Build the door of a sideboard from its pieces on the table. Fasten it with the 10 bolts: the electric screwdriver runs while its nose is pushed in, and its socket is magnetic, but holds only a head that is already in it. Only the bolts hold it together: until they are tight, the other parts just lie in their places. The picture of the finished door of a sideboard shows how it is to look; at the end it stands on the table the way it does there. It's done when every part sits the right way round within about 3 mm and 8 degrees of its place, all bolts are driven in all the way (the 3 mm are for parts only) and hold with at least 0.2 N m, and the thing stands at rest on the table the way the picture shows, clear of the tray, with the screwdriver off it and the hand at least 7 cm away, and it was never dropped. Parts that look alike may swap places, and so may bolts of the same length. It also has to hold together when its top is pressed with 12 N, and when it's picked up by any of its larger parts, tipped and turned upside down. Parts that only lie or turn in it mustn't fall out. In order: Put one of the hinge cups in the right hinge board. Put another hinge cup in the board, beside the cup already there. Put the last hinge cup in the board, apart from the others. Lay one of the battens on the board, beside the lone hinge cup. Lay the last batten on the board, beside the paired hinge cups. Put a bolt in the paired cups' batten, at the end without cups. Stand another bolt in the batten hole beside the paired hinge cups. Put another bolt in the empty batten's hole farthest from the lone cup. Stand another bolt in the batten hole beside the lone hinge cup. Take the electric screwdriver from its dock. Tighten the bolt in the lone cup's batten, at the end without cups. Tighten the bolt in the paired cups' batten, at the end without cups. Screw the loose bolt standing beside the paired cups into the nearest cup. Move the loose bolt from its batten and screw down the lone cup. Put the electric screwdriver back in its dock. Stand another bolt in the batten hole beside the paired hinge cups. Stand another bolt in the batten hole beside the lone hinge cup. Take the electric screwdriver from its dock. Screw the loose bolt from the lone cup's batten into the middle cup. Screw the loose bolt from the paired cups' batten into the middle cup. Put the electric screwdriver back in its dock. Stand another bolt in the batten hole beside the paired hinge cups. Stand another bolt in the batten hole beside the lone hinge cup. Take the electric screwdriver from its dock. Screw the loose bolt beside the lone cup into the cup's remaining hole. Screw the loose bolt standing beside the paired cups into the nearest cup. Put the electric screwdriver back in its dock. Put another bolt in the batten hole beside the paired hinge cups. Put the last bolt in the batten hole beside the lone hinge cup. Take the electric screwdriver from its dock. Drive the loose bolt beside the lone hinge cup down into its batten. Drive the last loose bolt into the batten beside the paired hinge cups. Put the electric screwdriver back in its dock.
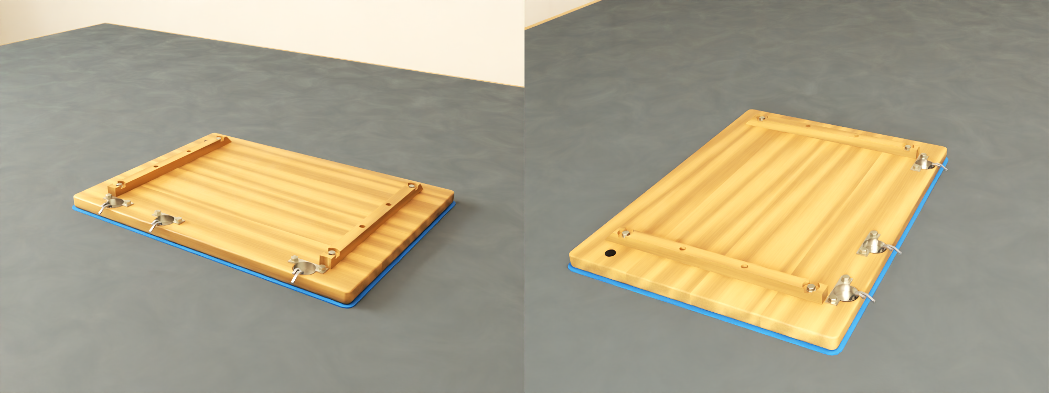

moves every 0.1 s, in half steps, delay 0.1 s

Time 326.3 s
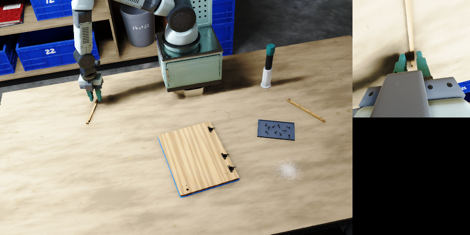C545 R390787568500600500400500509026e414650578

R499524506500510500500
R501518504
R500510500
hold
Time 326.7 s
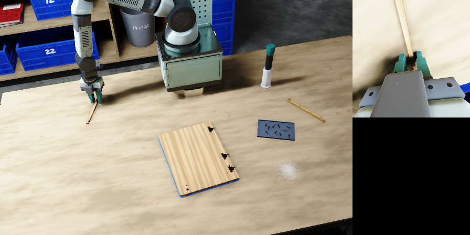C545 R390792569500600500401500516026e412654577

R500502500500498500474
hold
hold
hold
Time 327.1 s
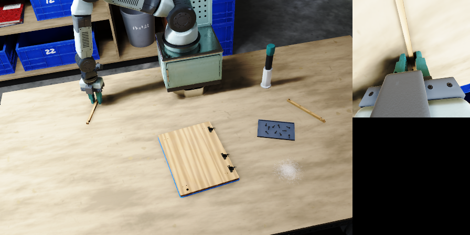C545 R390792569500600500401500515016e411655577

hold
hold
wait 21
R500494500
R502482500
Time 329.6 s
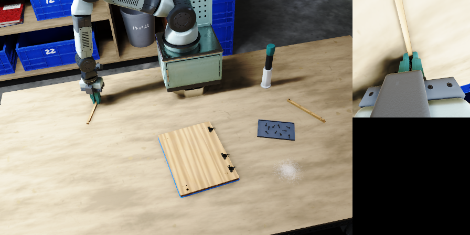C545 R390792569500600500401500515009e411655577

R506468490500496500500
R511458479500492500500
R520456464502476500500
R529458448504456499500
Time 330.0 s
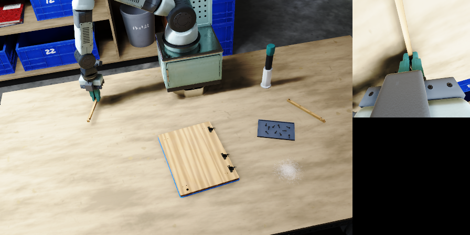C545 R392785566500600500401500511009e415650577

R536464434508442500500
R542474433515438501500
R544480434521440501500
R546482432523438501500
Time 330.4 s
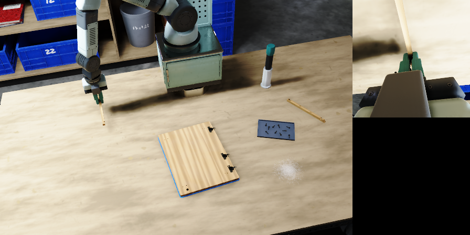C545 R400778553498600508405501470009e423643565

R548484431524438498500
R551488430526440496500
R555492428527442494500
R557496427531442491500
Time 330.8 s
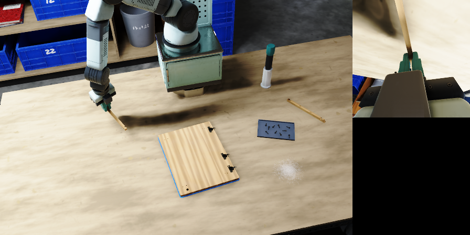C545 R410775539493597524427511433009e435642546

R558498431533442490500
R565500433532444488500
R569504435531448484500
R570508432535448482500
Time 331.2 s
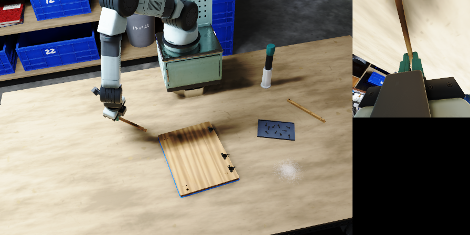C545 R423774524487590541461534414009e445647532

R572510432539450481500
R573510434539454481500
R581514432538458479500
R581518436538462479500
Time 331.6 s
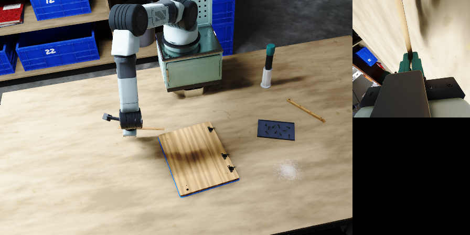C545 R438776509482579559499560420009e452659520

R579524442535472484500
R574526450531484491500
R566528458524492498500
R558528466519496502500
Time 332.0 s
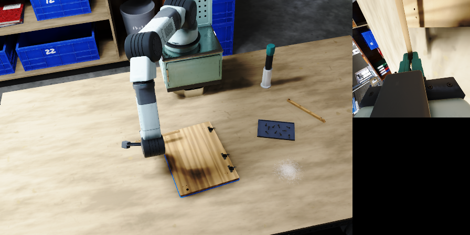C545 R454781497478564573519576438009e462678508

R543526473511500504500
R532526480
R518522488
R509514494
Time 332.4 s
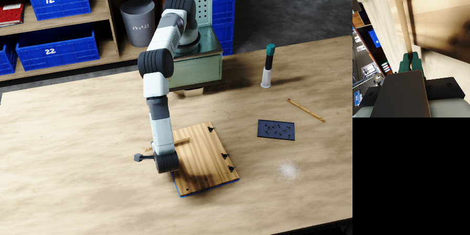C545 R463787492476559577518581444009e471692503

R501506498
hold
R500502500
hold
R500500500
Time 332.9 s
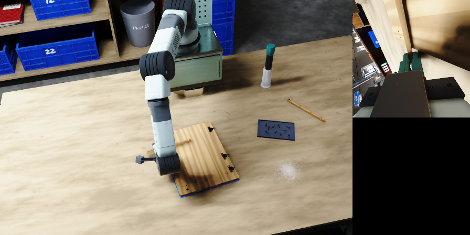C545 R463788492476559577518581444009e472695503

hold
R500500500500500500515
R500500500500500500511
hold
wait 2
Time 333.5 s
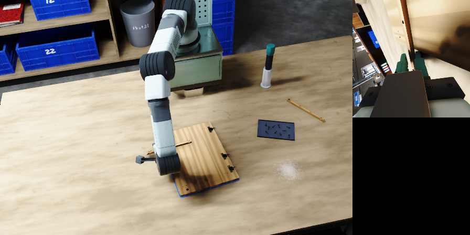C545 R463788492476559577517581444020e472695503

hold
hold
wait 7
R503496493
R507490484
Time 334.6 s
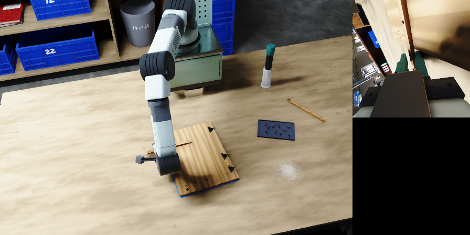C545 R463788492476559577517581444020e472695503

R515480478498500499500
R523470476493500497506
R526470481476500493500
R524478496458500487500
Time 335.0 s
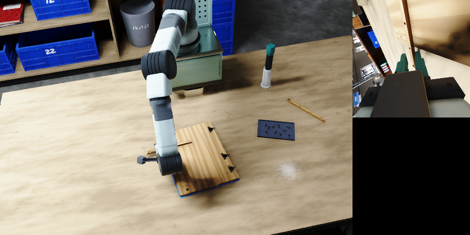C545 R466784487477561576518579442020e474693503

R520484508444500482500
R519488512440500481500
R520492514440500481500
R520496516442500481500
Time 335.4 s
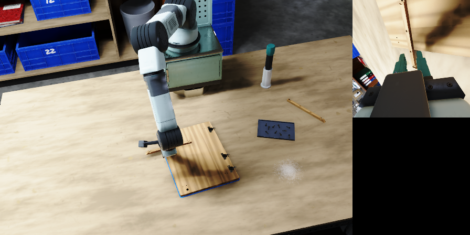C545 R471781488484586549526551418026e467667510

R518500516448500481500
R516500517455500484500
R514502515464500488500
R511504512473500492500
